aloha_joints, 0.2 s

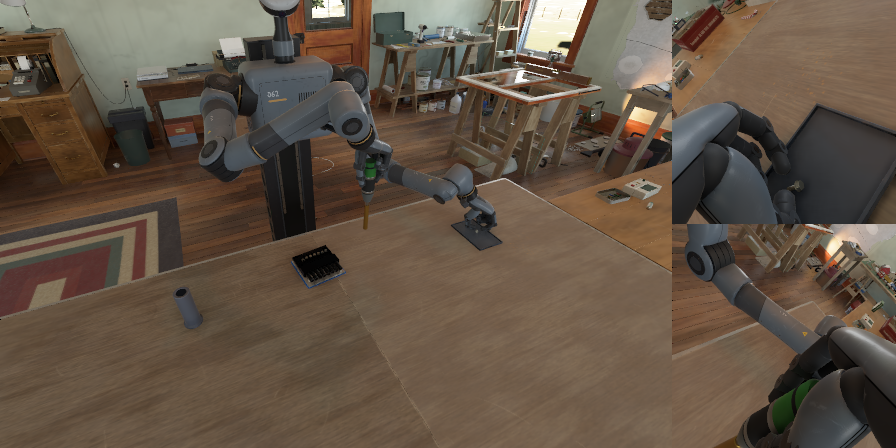R joints 67 25 -38 93 94 -91 -38, 506 83 297, 0 0 -100, -38 93 0, 27, tips 17 16 124, 25 60 125, 6 59 125, -14 43 56. L joints 11 12 15 85 -21 -76 56, 531 504 9, 0 -1 -100, -39 -92 1, 5, tips 17 -31 108, 25 -61 109, 6 -44 75, -13 -40 66. Torso joints 644. Base. Camera 1181 -288 722, -74 30 -60, 38 92 -2
[0.188, 0.202, 0.263, 1.484, -0.374, -1.334, 0.977, 0.05, 0.017, -0.031, 0.108, 0.025, -0.061, 0.109, 0.006, -0.044, 0.075, -0.013, -0.040, 0.066, 1.161, 0.431, -0.668, 1.628, 1.645, -1.593, -0.655, 0.28, 0.017, 0.016, 0.124, 0.025, 0.060, 0.125, 0.006, 0.059, 0.125, -0.014, 0.043, 0.056, 0.644, 0.000, 0.000, 0.000]

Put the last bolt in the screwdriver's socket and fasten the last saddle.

[0.181, 0.211, 0.248, 1.477, -0.366, -1.327, 0.994, 0.05, 0.018, -0.031, 0.108, 0.025, -0.061, 0.109, 0.006, -0.044, 0.075, -0.013, -0.040, 0.066, 1.163, 0.431, -0.668, 1.630, 1.646, -1.594, -0.653, 0.13, 0.020, 0.047, 0.116, 0.024, 0.045, 0.120, 0.006, 0.045, 0.118, -0.013, 0.043, 0.056, 0.644, 0.000, 0.000, 0.000]
